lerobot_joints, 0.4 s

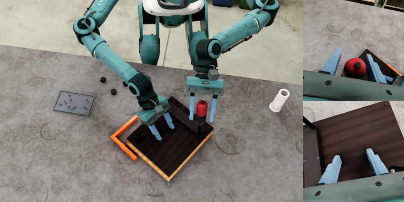R joints 79 35 -85 75 -99 49 1, 648 -137 826, 47 38 -80, 63 -78 0, 56. L joints 96 4 -87 60 -126 60 48, 699 -36 1003, 77 -16 -62, -26 -96 -7, 50. Torso joints 290. Base. Camera 1154 -239 1830, -54 6 -84, 10 100 0
{"right_j1.pos": 78.6, "right_j2.pos": 35.3, "right_j3.pos": -85.0, "right_j4.pos": 74.9, "right_j5.pos": -99.0, "right_j6.pos": 49.1, "right_j7.pos": 0.7, "right_grip.pos": 51, "left_j1.pos": 95.9, "left_j2.pos": 4.3, "left_j3.pos": -86.7, "left_j4.pos": 60.4, "left_j5.pos": -126.1, "left_j6.pos": 60.4, "left_j7.pos": 47.8, "left_grip.pos": 46, "t1.pos": 289.8, "forward.pos": 0.0, "left.pos": 0.0, "turn_left.pos": 0.0}

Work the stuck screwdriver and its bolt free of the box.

{"right_j1.pos": 77.7, "right_j2.pos": 34.6, "right_j3.pos": -85.9, "right_j4.pos": 73.2, "right_j5.pos": -99.0, "right_j6.pos": 49.6, "right_j7.pos": 0.1, "right_grip.pos": 51, "left_j1.pos": 95.2, "left_j2.pos": 4.4, "left_j3.pos": -87.0, "left_j4.pos": 60.5, "left_j5.pos": -126.5, "left_j6.pos": 60.0, "left_j7.pos": 48.1, "left_grip.pos": 46, "t1.pos": 289.0, "forward.pos": 0.0, "left.pos": 0.0, "turn_left.pos": 0.0}
